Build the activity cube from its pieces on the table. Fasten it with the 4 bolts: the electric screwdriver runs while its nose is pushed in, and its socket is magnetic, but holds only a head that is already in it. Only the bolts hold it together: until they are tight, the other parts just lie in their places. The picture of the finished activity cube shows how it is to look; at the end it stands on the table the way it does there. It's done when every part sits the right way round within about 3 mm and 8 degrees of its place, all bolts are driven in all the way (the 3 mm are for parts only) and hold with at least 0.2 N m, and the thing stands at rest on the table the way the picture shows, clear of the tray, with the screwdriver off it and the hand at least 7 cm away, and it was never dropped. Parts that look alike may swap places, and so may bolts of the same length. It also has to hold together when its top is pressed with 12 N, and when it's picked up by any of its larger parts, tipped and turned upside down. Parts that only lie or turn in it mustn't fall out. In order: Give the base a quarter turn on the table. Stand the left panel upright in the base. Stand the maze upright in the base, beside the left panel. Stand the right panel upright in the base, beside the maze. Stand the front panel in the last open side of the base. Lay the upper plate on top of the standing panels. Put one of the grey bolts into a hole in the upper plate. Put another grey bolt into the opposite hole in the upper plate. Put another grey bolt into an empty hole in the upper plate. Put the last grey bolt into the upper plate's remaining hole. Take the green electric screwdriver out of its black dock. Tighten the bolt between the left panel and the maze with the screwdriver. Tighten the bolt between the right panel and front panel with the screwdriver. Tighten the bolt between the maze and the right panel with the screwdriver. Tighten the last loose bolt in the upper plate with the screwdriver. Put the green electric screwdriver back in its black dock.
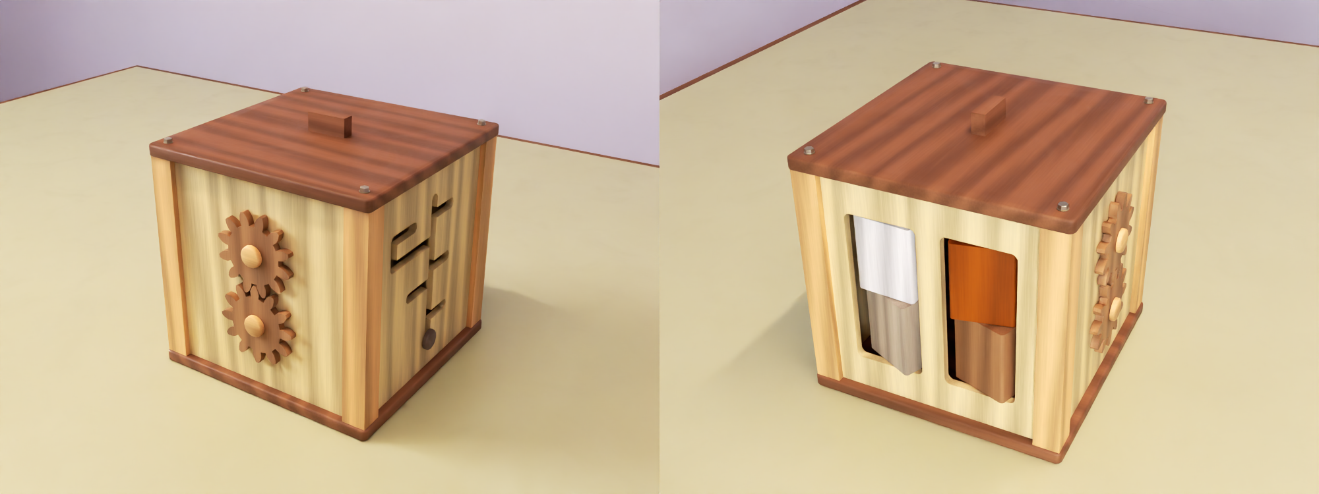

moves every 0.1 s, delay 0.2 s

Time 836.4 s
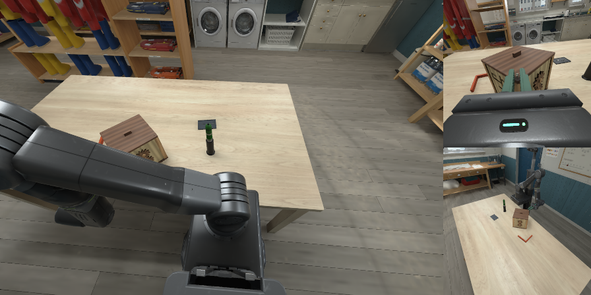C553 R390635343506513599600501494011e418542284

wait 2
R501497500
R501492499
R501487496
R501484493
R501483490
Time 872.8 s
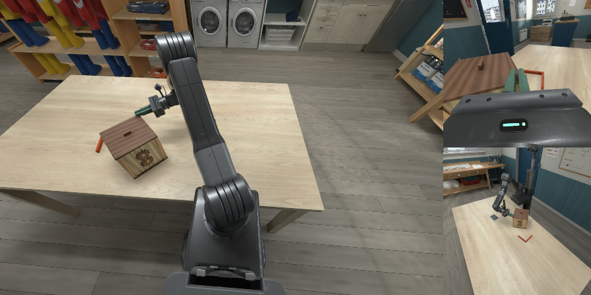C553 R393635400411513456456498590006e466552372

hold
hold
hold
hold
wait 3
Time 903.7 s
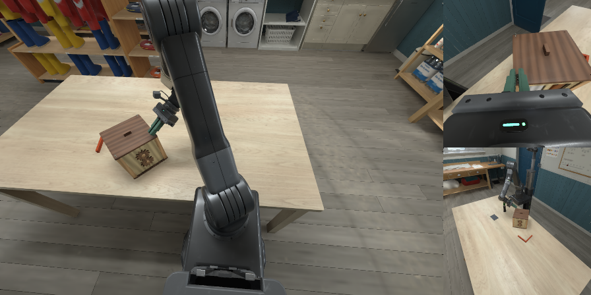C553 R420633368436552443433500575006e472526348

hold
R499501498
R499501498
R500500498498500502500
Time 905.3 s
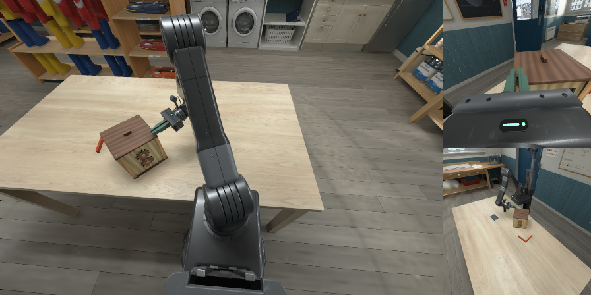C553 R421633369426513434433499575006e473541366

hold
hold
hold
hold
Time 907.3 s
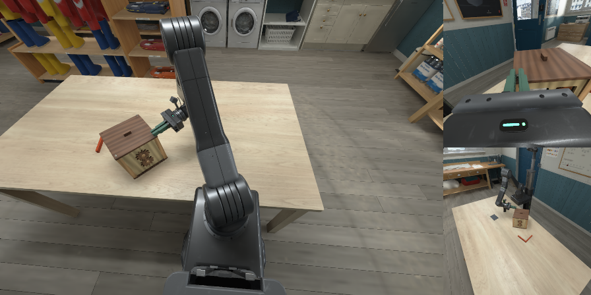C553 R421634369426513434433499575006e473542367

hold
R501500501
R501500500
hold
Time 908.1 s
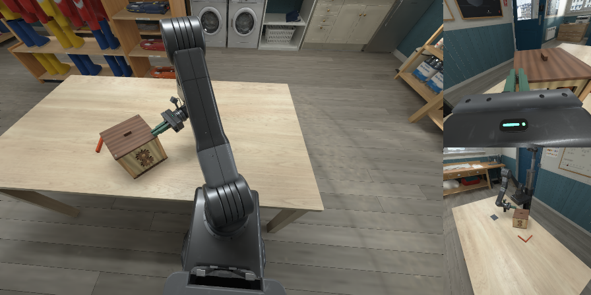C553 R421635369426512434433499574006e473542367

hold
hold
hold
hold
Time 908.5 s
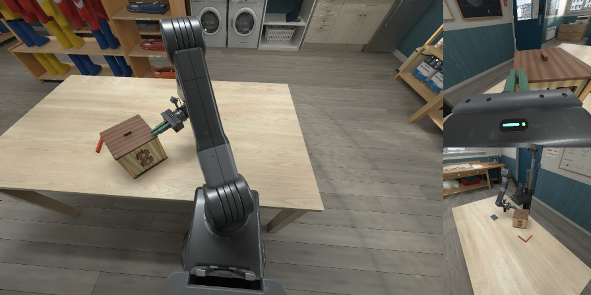C553 R421635369426512434433499574006e473542367

hold
R501500500500500500515
R501500500500500500505
hold
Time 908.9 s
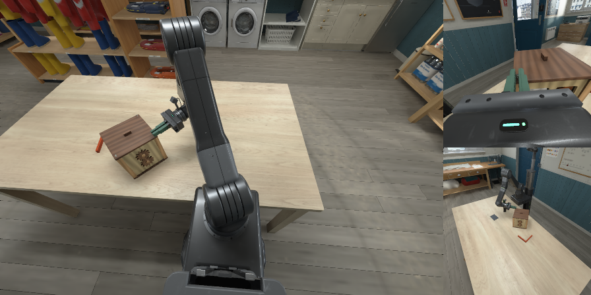C553 R421635369426512434433500574006e473542367

hold
hold
hold
hold
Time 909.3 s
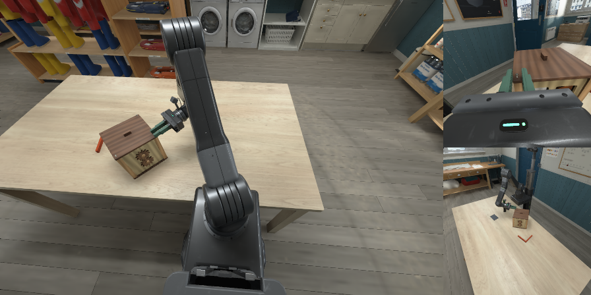C553 R421635369426512434433500574011e473543367

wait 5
R501496500
R502491501
R505486502
R507483505
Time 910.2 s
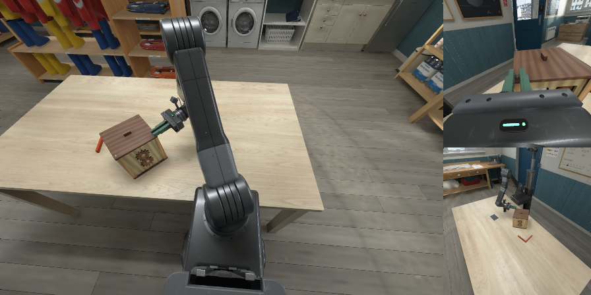C553 R421634369426512434433500574011e473541366

R509482507
R511483508
R508488505
R504494501
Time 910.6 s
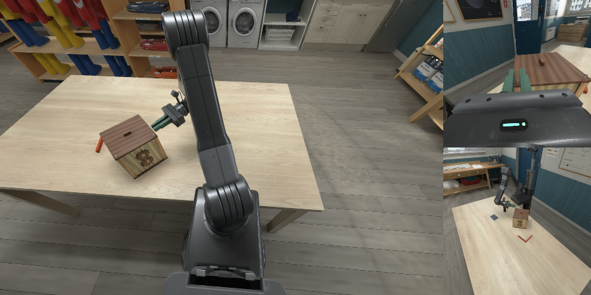C553 R424627372426513434433500574011e477537364

hold
hold
R500500499
hold
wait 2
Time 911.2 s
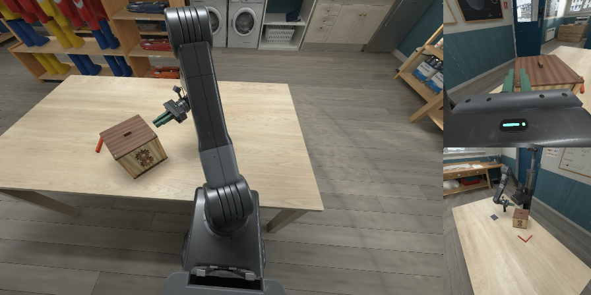C553 R425625373426512434433500574011e478537363

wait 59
R501499499501500500503
R503502501503498500500
R506506504506495501500
R509509507509492501500
R511510508511489501503
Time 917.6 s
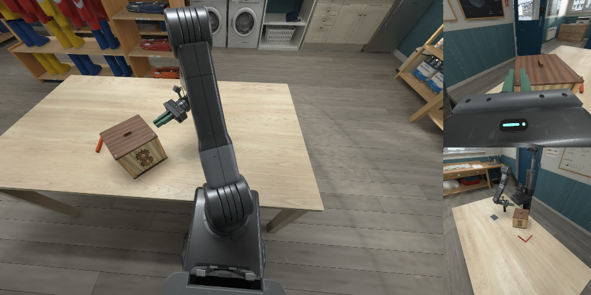C553 R426626374428515432431496572011e477537364

R512511509512488502496
R513512510513488502500
R514513511513488501500
R514513511513488501505
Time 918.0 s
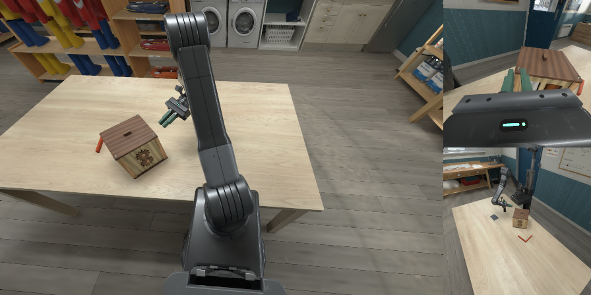C553 R432631379441527424420482557014e476541366

R515513512513488501500
R515513512513488501500
R515513512513488501500
R515513513513487501500
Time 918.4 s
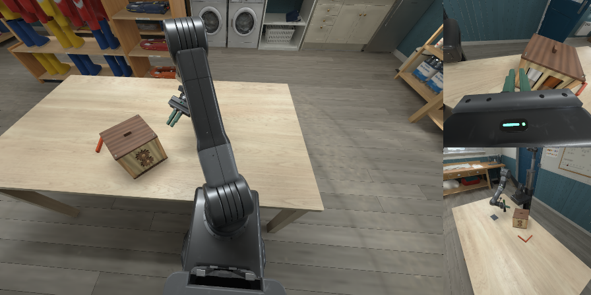C553 R438637385454541421411471536009e474543368

R515513514513487501500
R515514514514488501500
R514514514514488501500
R514513514513488501500
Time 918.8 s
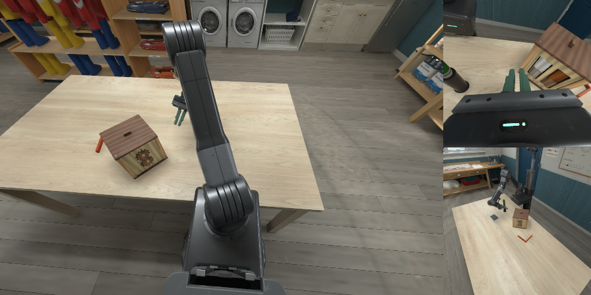C553 R445644391469557424407465512009e473545369

R515513514513488501500
R516513514514488501500
R515513515514488501500
R514513515513488501500
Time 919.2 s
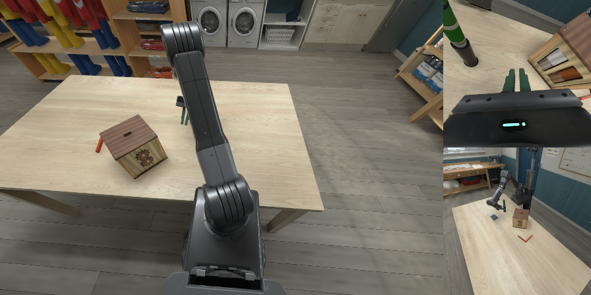C553 R451650398481571432408463487009e472545369

R514514515513488501500
R515514516513488502500
R515514516513488502500
R514514516514488501500
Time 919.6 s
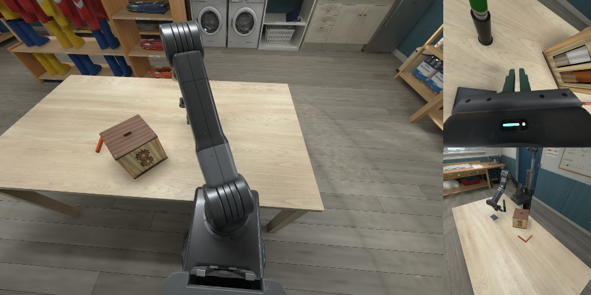C553 R457657405491583445413466463009e471545369

R514514517514488501500
R514514517513488502500
R514514517513488502500
R514513516514488501500
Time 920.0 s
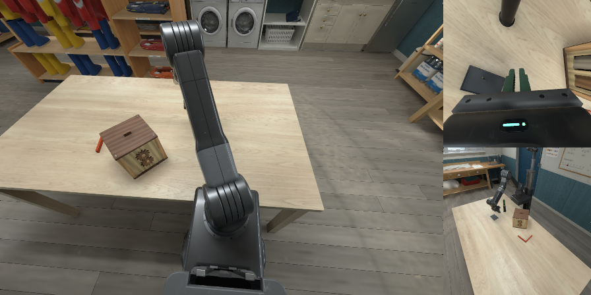C553 R463663413497592461423473442009e472545369

R514513516514488501500
R514513517513488501500
R513513517513489501500
R512512516513489501500
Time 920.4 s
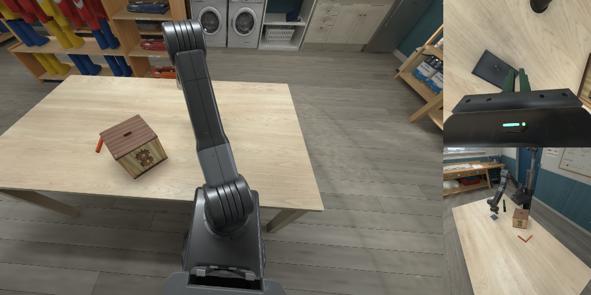C553 R469670421501598481436486424009e473545369

R511510514512490501500
R510508511510492501500
R506504507506495501500
R502501502
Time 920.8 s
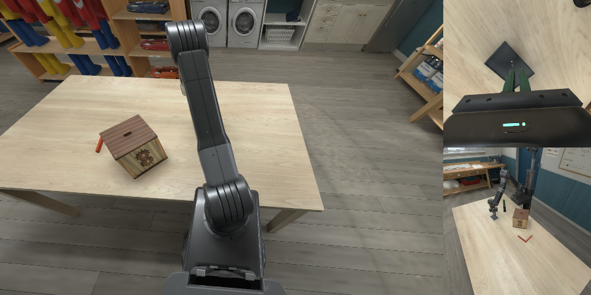C553 R474675428501600498449499414009e475545370

R501500500501499500500
hold
hold
hold
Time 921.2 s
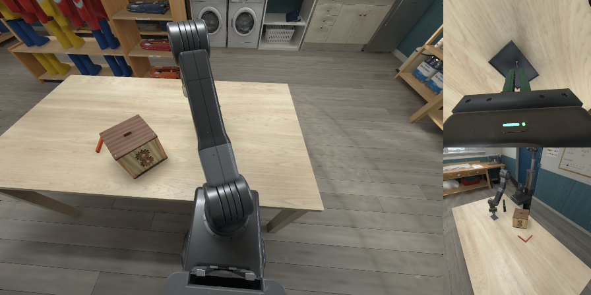C553 R474675429500600500451500413009e475545370

R500499499
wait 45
R501500499
R503504497
R506509495
R507512495
R506512496
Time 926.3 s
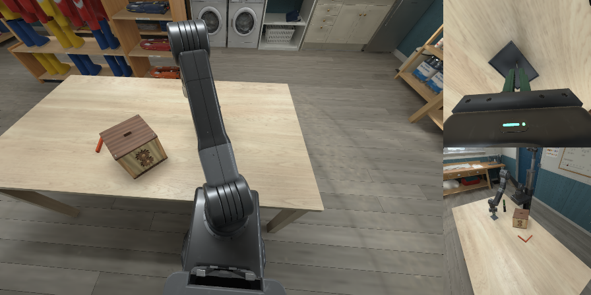C553 R476677428500600500451500413009e476546371

R504509498
R503507498
R503504498
R504502498
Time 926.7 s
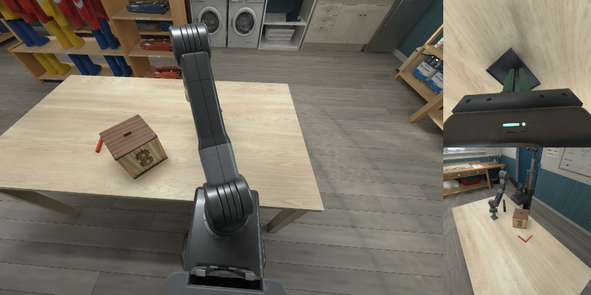C553 R477682427500600500451500413009e476548373

R503501498
R501502499
hold
hold
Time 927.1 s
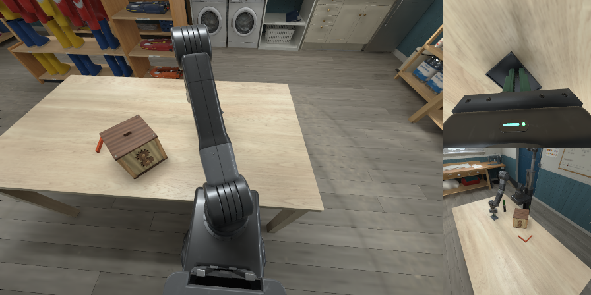C553 R478683427500600500451500413009e476549373

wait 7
R500501499500501500491
hold
hold
hold
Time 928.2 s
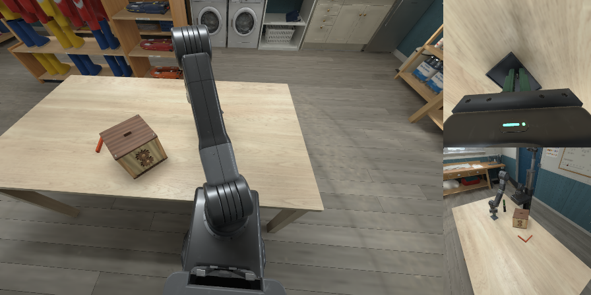C553 R478683427500600500450500413009e476549373

hold
hold
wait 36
R499498499500499500500
R497491498501498499500
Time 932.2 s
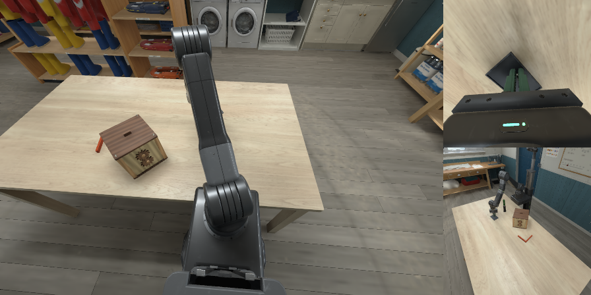C553 R478683427500600500450500413006e476549373

R493483496501497497500
R487478493501495495500
R481476490502492494500
R476474487502490492500
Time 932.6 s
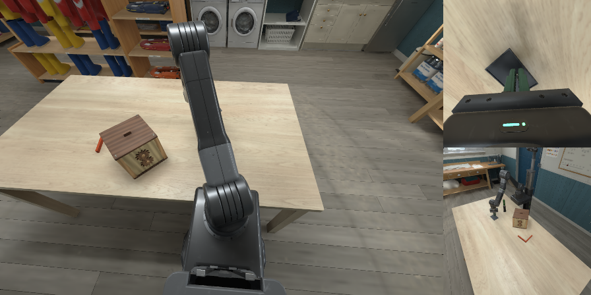C553 R474676424506600502456504410006e474544369

R473473486502488491500
R472472487502487491500
R472471486502487491500
R472470485502487490500
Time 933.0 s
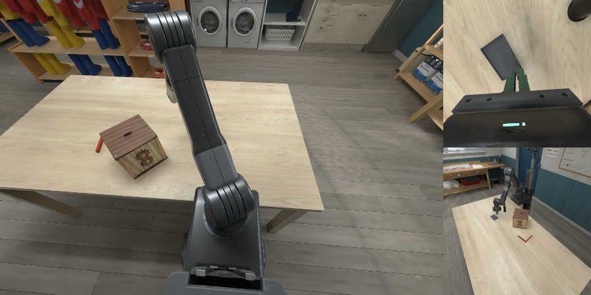C553 R463665420517598507472511405006e465537358

R473469485502488490500
R474469486502488490500
R474470486502487490500
R473471486502487490500
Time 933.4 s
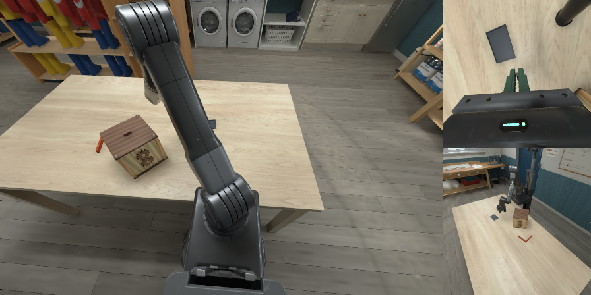C553 R451652413530594514494517402006e458530346

R473471487502487490500
R472472488503487490500
R471475488503487490500
R470477487502486490500
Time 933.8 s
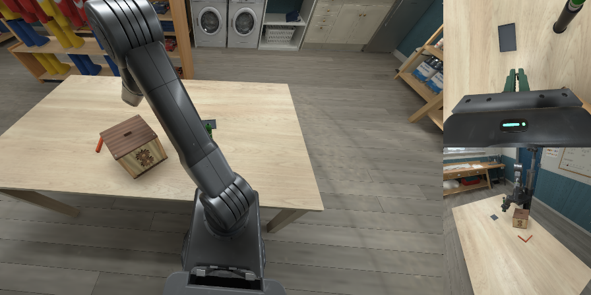C553 R436638407542587527519520404006e453527336

R470478487502486491500
R469480488503487491500
R467483488504486491500
R465486487503486491500
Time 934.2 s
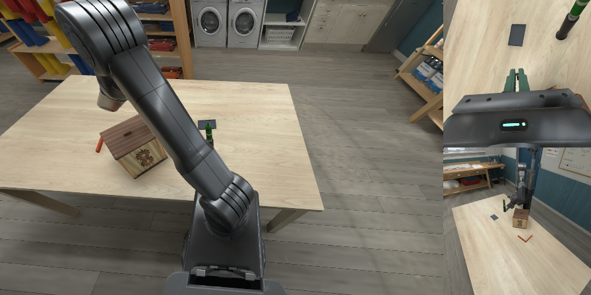C553 R424629403547580538539519410006e447527328

R464489486503486491500
R464492486503486491500
R463493485503486492500
R463496484503485493500
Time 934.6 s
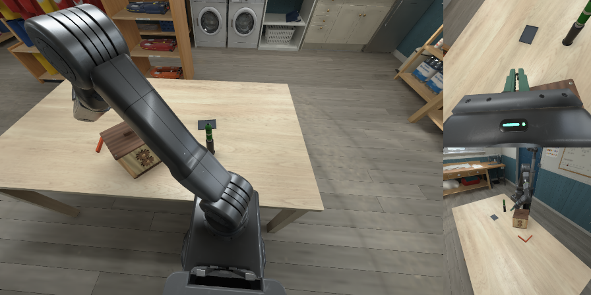C553 R408624397548571552561516422006e439529322

R463499484503485493500
R462502484503486493500
R462505483504486493500
R462506481504485493500
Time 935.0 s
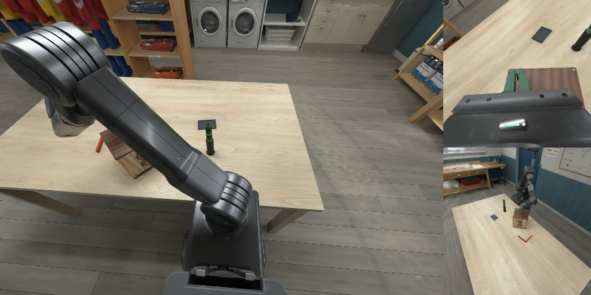C553 R390624390542563565578511438006e431534316

R463508480503485493500
R464510480502486494500
R467511480502487495500
R472510482502489495500
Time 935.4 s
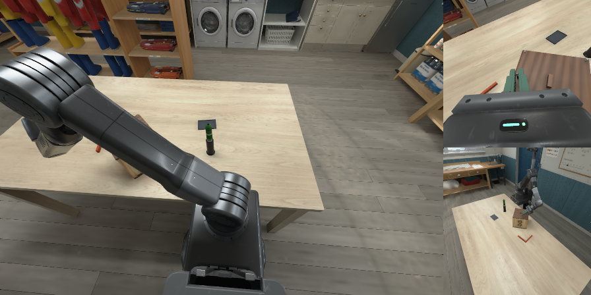C553 R373628381533556576590504457006e422541310

R480508487502492496500
R491503494501496499500
R499500499
hold
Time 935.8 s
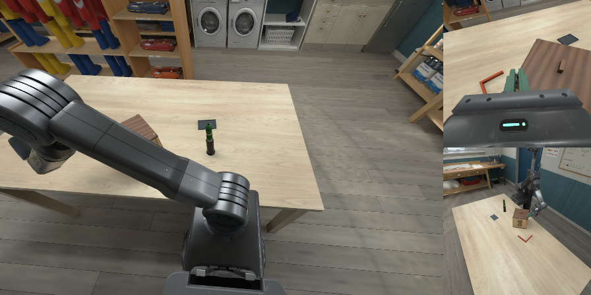C553 R364631376527552581595500469006e418546306

hold
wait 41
R500501499500500501500
R499503498501501503500
R499504498501501503500
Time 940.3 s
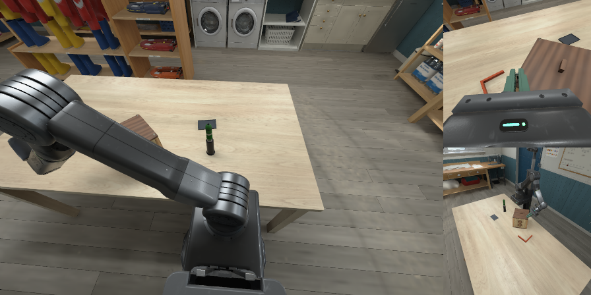C553 R364631375526552581595501469006e417546306

R500504499501500502500
R501504499500500502500
R501503500
R501502501
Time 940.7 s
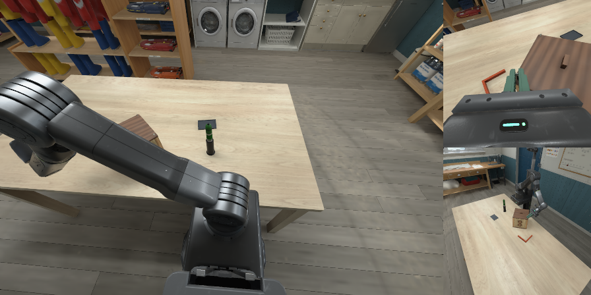C553 R363633375525552582595505468006e417546306

hold
R501501502
R502501503
R502501503
R502501502501500499500
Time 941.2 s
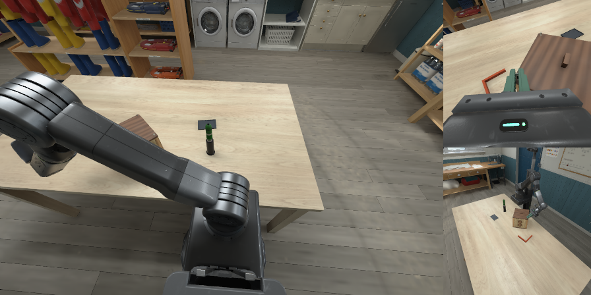C553 R363634375525552581595505468006e417546306

R501499500508500497500
R501499499514500496500
R500500498517500495500
R500499497518500495500
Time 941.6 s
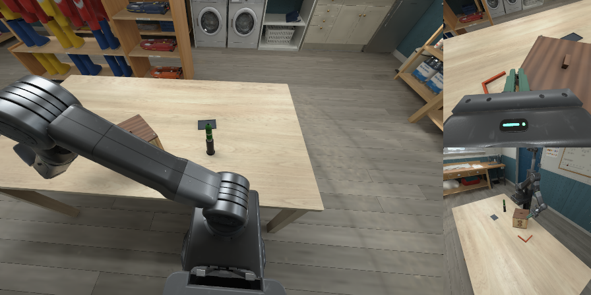C553 R363634375526542587595505469006e414550306

R501499497518500495500
R501499497516500495500
R501500498510500497500
R501500499
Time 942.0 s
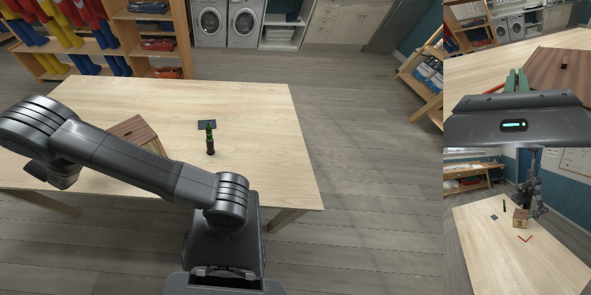C553 R363634374529516594595506470006e408559305

hold
hold
hold
hold
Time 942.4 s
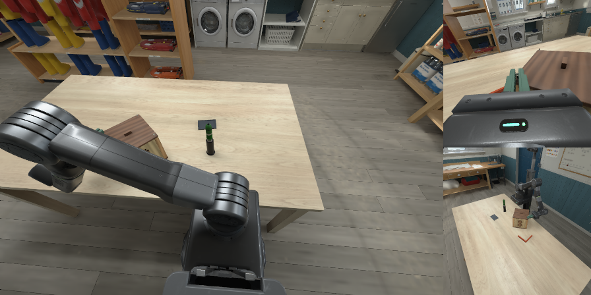C553 R363634374529513595595506470006e407561305

hold
hold
hold
hold
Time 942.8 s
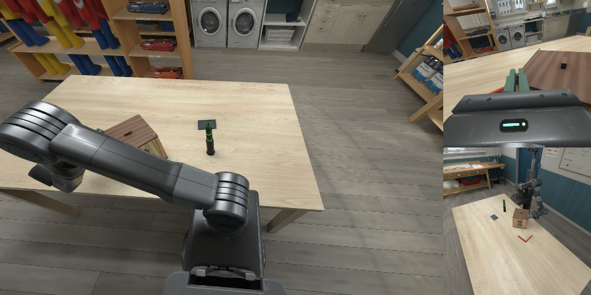C553 R363634374529513595595506470006e407561305

R501501500
R501503500
R501503500
hold
